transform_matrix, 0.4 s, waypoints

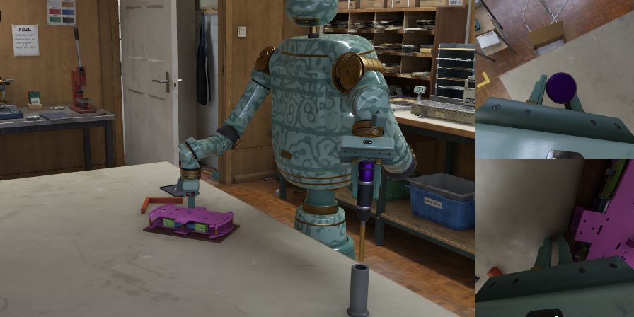R 443 -111 17, -1 0 -100, 47 88 0, 14. L 389 659 279, 35 41 -84, 77 -64 0, 32. Base. Camera 1194 1558 626, -47 -85 -23, -88 48 1
right matrix: -0.882 0.471 -0.006 0.443 0.471 0.882 -0.001 -0.111 0.005 -0.003 -1.000 0.017; gripper: 0.014
left matrix: 0.538 0.767 0.349 0.389 0.646 -0.641 0.414 0.659 0.542 0.003 -0.840 0.279; gripper: 0.032
base: 0.000 0.000 0.000

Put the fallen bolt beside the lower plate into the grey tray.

right matrix: -0.882 0.471 -0.003 0.442 0.471 0.882 0.001 -0.111 0.003 -0.001 -1.000 0.010
left matrix: 0.536 0.767 0.351 0.389 0.645 -0.641 0.416 0.658 0.544 0.003 -0.839 0.280; gripper: 0.000
